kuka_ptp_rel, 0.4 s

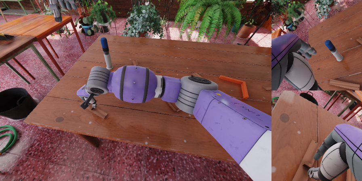R joints 95 6 -82 89 -133 61 -152, 477 182 47, 0 0 -100, 56 83 0, 10, tips 15 29 125, 15 64 126, 7 44 74, -10 40 66. L joints 119 32 -43 97 58 -114 44, 561 158 398, 0 0 -100, -100 0 0, 96, tips 15 12 123, 21 -106 124, 4 -106 125, -13 -107 122. Torso joints 367. Base. Head -5 50. Camera 182 -6 481, 64 -5 -77, -8 -100 0

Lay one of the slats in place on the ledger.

R: PTP_REL {A1 -0.57, A2 -0.71, A3 -0.75, A4 -1.17, A5 -0.72, A6 -0.50, A7 0.03}
R: GRIP(10.5)
